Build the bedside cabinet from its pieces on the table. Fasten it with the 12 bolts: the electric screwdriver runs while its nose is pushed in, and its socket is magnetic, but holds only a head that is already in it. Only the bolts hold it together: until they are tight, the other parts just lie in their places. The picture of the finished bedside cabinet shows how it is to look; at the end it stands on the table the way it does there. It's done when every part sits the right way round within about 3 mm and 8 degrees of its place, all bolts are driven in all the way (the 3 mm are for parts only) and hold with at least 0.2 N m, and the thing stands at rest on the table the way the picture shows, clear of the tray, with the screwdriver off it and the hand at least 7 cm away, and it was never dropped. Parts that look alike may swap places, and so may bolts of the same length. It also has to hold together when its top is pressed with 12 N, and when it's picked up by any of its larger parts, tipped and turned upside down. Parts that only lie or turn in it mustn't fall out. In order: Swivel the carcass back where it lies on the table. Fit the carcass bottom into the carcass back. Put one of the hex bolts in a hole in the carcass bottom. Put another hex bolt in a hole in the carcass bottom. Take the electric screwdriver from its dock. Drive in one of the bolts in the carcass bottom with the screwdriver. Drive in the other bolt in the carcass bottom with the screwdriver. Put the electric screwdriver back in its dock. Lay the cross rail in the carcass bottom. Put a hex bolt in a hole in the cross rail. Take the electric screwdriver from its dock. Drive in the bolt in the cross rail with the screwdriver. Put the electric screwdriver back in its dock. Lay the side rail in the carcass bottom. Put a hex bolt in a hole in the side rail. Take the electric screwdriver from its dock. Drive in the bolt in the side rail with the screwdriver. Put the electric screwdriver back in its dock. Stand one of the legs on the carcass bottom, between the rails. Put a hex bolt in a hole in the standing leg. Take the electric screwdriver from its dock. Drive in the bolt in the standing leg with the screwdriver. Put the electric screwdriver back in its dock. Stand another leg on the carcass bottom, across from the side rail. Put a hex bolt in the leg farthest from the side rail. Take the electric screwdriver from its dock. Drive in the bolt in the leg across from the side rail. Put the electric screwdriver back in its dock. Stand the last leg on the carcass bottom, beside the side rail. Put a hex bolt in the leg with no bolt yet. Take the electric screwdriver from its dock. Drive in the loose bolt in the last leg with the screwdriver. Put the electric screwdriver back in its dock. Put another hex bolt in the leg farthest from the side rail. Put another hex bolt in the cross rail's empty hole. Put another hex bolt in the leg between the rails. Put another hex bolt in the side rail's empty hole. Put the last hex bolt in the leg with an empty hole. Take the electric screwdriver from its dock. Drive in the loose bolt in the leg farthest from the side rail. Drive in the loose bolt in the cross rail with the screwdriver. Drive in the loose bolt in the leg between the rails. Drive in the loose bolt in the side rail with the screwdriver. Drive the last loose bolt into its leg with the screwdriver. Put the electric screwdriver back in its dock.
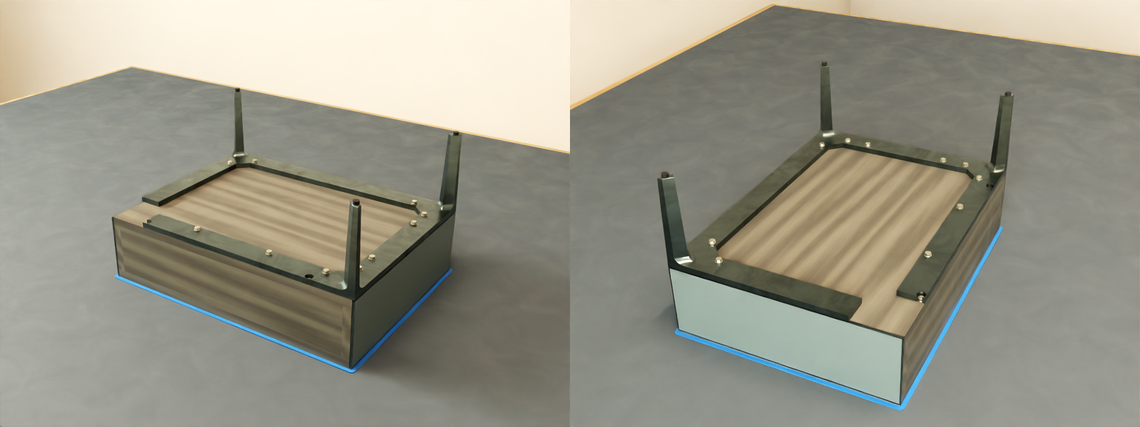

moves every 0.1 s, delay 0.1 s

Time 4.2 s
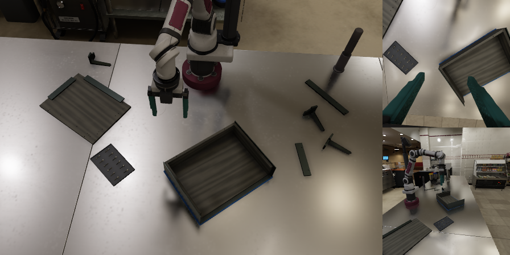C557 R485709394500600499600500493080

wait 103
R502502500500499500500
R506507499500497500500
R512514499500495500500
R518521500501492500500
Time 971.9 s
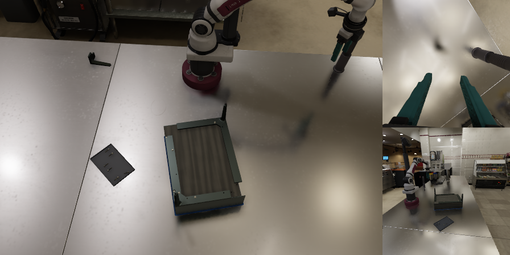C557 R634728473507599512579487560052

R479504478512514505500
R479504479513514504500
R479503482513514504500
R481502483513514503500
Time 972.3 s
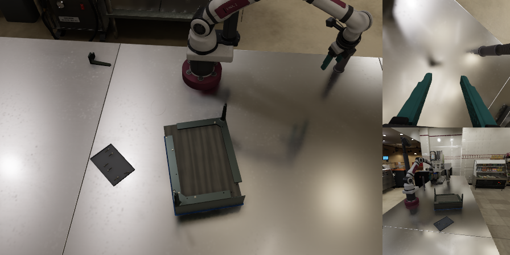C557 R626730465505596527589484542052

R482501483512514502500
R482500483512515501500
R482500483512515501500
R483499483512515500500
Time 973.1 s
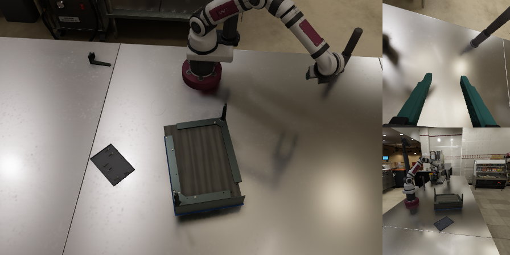C557 R611730451522581555597478493052

R488496480511515498500
R488496479511515497500
R488496479510516496500
R488494479509516496500
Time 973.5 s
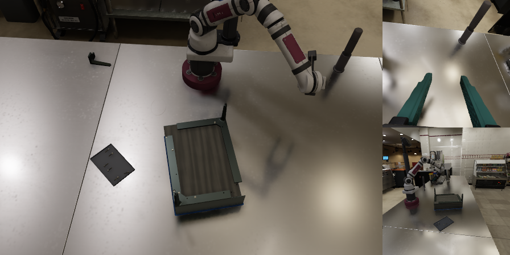C557 R606728441540568561591477465052

R488492478509516496500
R488492477509516495500
R487494477509516495506
R486495476508517495500
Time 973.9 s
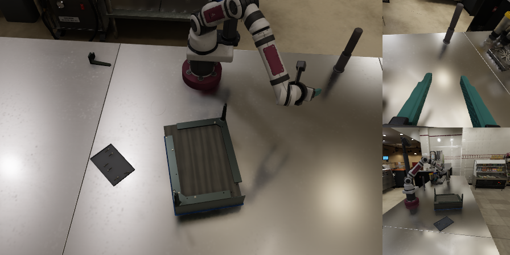C557 R601725432559557557578478442052

R485495476508517494500
R484495475507517494500
R483495473507517494500
R482494472506517494500
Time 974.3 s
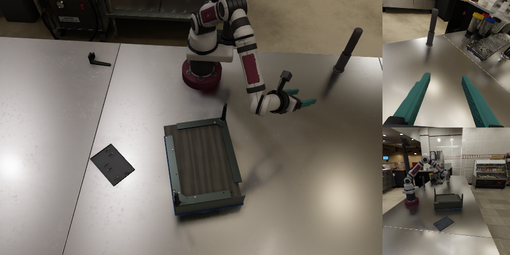C557 R594723421576545546559479422058

R480494471506517494500
R479495471506517494500
R478496471506517494500
R475497471505518494500
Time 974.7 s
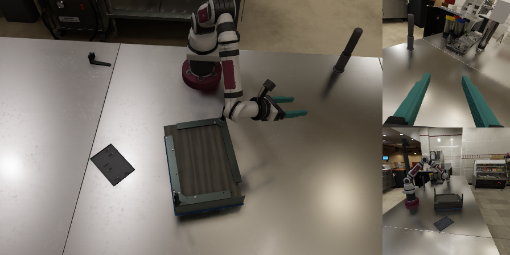C557 R587720411588535532539482410058

R472497471504518494500
R469498473504518494500
R468498474504518494500
R467498474503518494500
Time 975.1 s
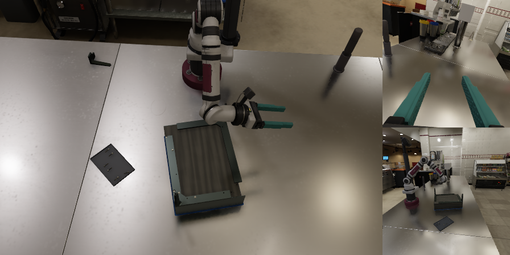C557 R575719399596525510513487402058

R467497475503518494500
R466497476503518494500
R463497476502519494500
R461499477502519495500
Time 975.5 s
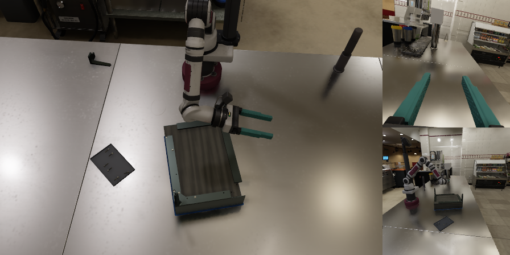C557 R559718387597515482483492402058

R459500477502519495500
R456500478502519495500
R453500479502519495500
R452502482502519495500
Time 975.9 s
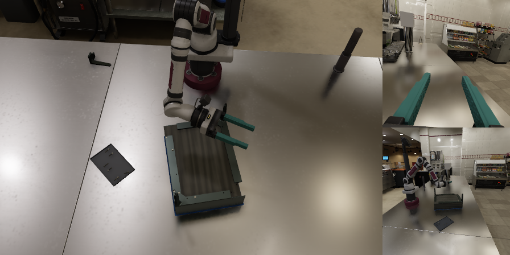C557 R544718379591509460460497409058

R452504486502519495500
R450504489501520496500
R448503490501520496500
R449504492501519496500
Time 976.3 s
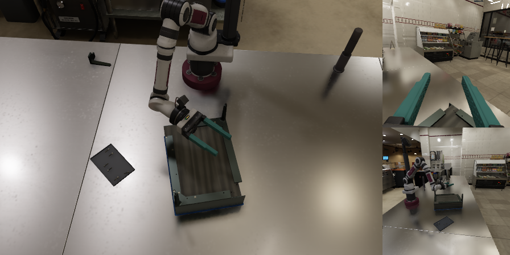C557 R520719372575504434434503425058

R450505496501519497500
R449505498501520497500
R446505499501520497500
R445507502501519497500
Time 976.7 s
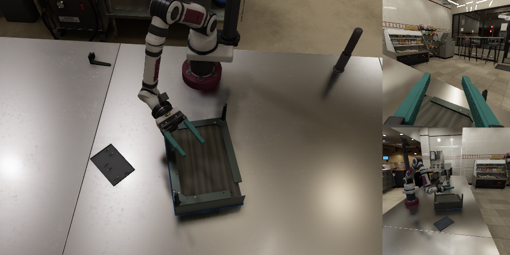C557 R501720370557502418418507443058

R446508506502519497500
R447509509502520497500
R447510511501520497500
R447510514501520498500
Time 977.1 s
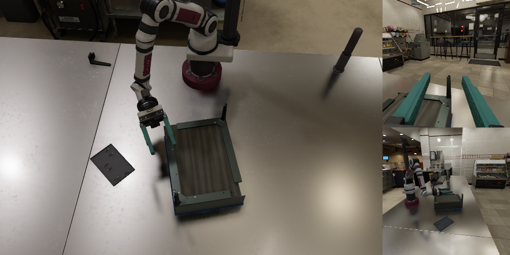C557 R478724372532501405406512468058

R447510516502520498500
R448511521502520498500
R449512527502520498500
R451512530502520498500
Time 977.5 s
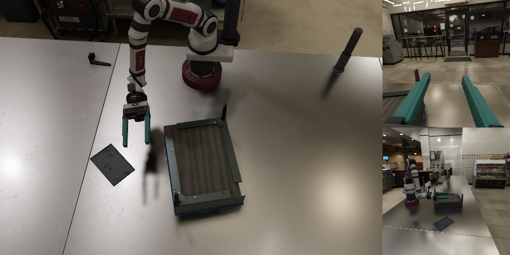C557 R453729381502503400401516499058

R454512530502520498500
R470509521501514499500
R487504509
hold
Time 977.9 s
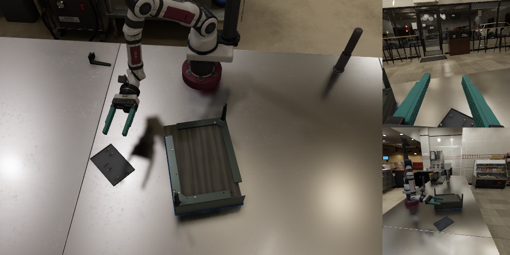C557 R438733391480505402404518520058

hold
hold
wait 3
R493502508501504499500
R477506524501511499500
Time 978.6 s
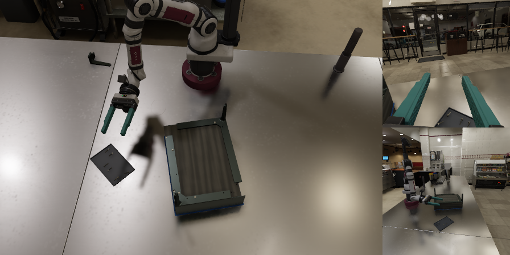C557 R437733391479505402404518522058

R464510537502517499500
R460514542503519498500
R460516544503520498500
R463518546503520498500
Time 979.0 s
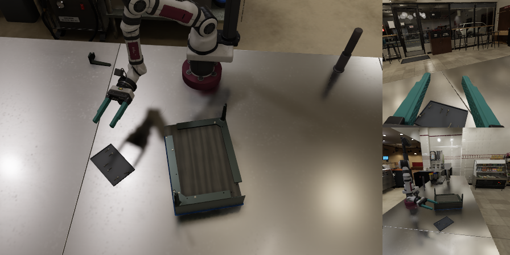C557 R423737407457509410412519544058

R466518548503520498500
R468516550503520499500
R471515550503520499500
R474516550504519498500
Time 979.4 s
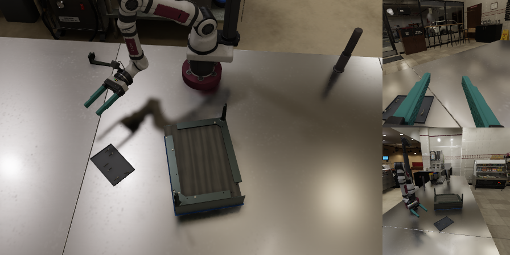C557 R409744427435513425428519567058

R478517552504519498500
R481518554504520498500
R485519556504520498500
R489519558504520497500
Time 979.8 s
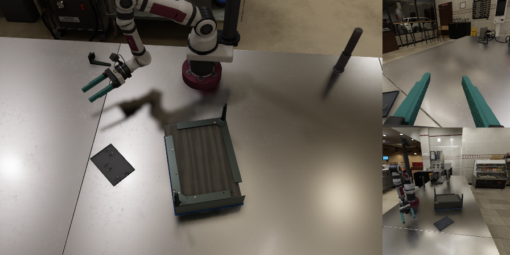C557 R401750446420517443445517582058

R492519560505520497500
R496519559505519497500
R498518559505519497500
R500518559505519497500
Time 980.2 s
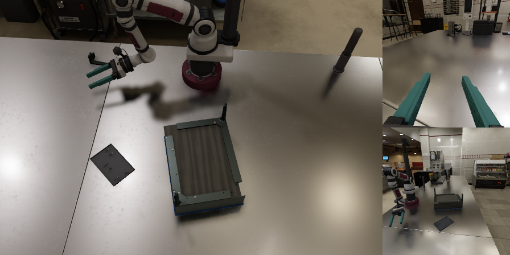C557 R398758470408523467470513594058

R503517558505519497500
R507516557505519497500
R509516555505518496500
R509514551505517496500
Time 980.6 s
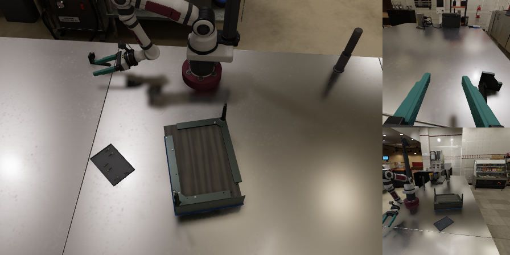C557 R399766497404529496498506600058

R506513543504515497500
R501512533503511498500
R496511523502507498500
R494507512501504499500
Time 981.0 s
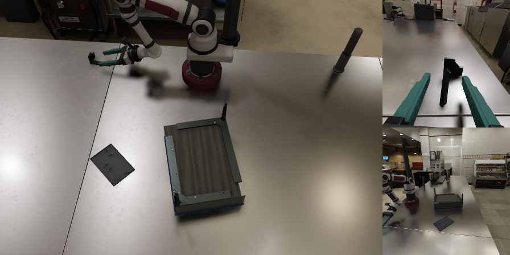C557 R401771512406532513515502599058

R494503504
R497501500
hold
hold
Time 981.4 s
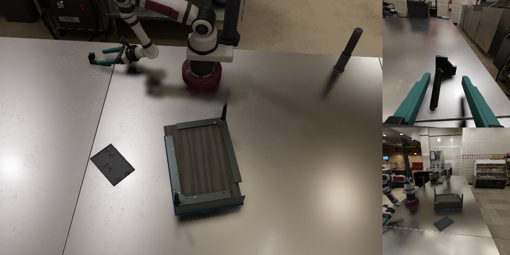C557 R399773515407533517518501598058

hold
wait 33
R497502501
R491504502
R485506503
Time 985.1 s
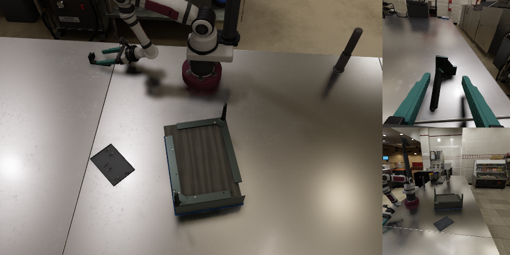C557 R397773515407533517518501598058

R479508503
R480507503
R486504502
R493501501
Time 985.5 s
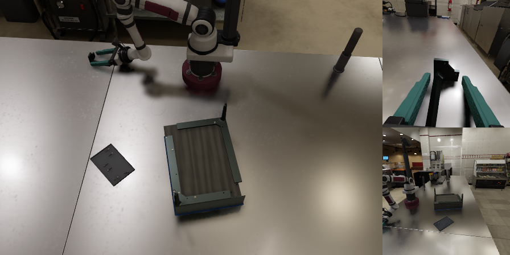C557 R389776516407532517518501598058

hold
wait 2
R500500500500500500460
R500500500500500500460
R500500500500500500460
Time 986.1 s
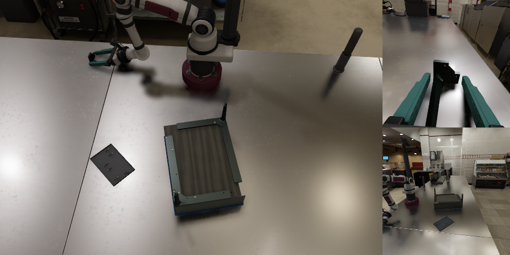C557 R389776516407533517518501598058

R500500500500500500460
R500500500500500500490
R500500500500500500490
R500500500500500500490
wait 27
R500498500
R500495500
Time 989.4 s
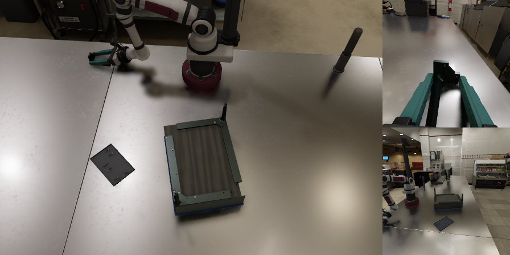C557 R389776516407533517518501598047

R500490499
R499484498
R497480495501498500500
R494478490502495501500
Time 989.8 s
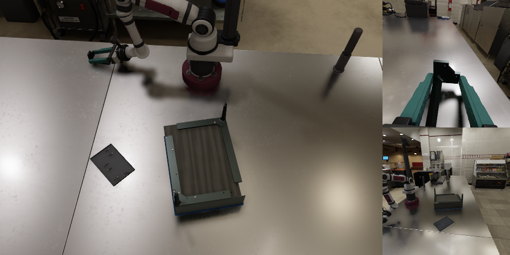C557 R388771516407533517518501598047

R491480481503492502500
R488483471503488503500
R487486462504484503500
R486488456505482504500
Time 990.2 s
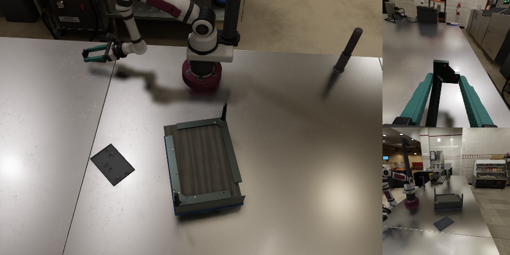C557 R385763506405530505505496600047

R487490453506481504500
R489491452506481505500
R492490451506481505500
R496490451505481505500
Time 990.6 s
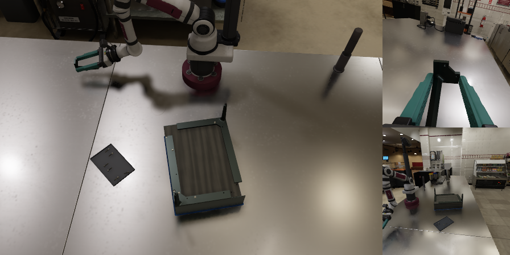C557 R379759487405525483480487597047

R499490451506481506500
R501490451506482506500
R503491453506482506500
R506491454506482507500
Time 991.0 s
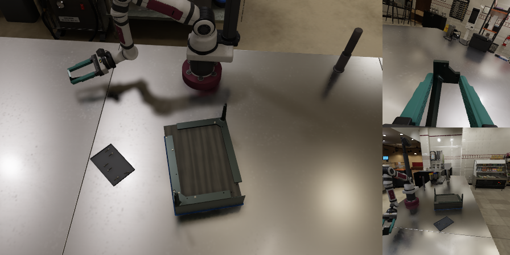C557 R379755469409521464460478589047

R509492454506482507500
R511492453505482507500
R512491454505482508500
R513492455506482508500
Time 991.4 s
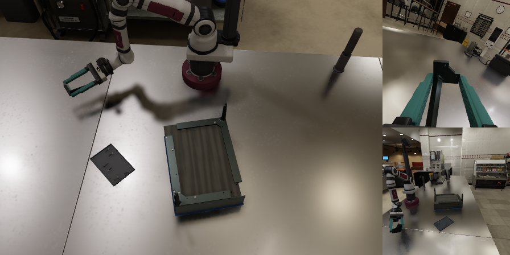C557 R383751447420516442441465572047

R514492456506482509500
R516492457505482509500
R518492458505482509500
R520492460505483509500
